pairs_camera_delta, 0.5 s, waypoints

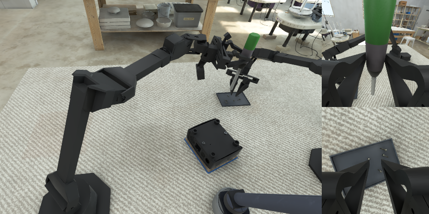R 364 -68 889, -28 88 38, -96 -28 -6, 22. L 275 -163 588, 98 18 13, -4 72 -69, 32. Camera 625, 5 -68 -73

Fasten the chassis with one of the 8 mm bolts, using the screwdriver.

R: position x=-7 y=-4 z=+6 rotation rx=+16.9 ry=-12.0 rz=-19.0 | L: position x=+0 y=+0 z=+0 rotation rx=-0.3 ry=-0.5 rz=-0.4 grip=-4
